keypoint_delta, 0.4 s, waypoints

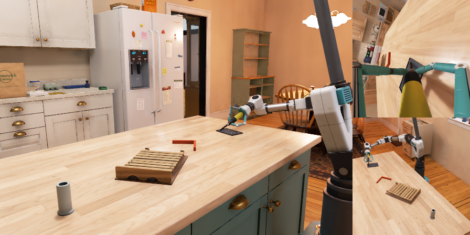R 331 412 1755, -77 47 -42, 48 87 10, 21, tips 0 -16 166, 15 9 166, -14 9 166. Base. Camera 446, 0 20 98, 100 1 0

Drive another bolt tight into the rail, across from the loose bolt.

R492500496508515502495489499t500517488i471486477m527489483 B500500500
